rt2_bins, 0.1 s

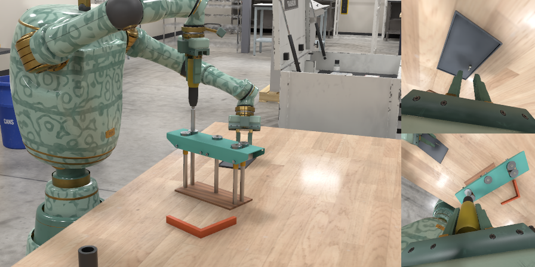R 436 -5 341, 0 0 -100, 75 -66 0, 34. L 521 273 48, 10 -39 -92, 96 27 0, 26. Base. Camera 1033 -1606 635, -32 91 -26, 94 34 1

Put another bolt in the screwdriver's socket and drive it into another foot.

0 128 128 128 128 128 128 199 128 128 128 128 128 128 195 128 128 128
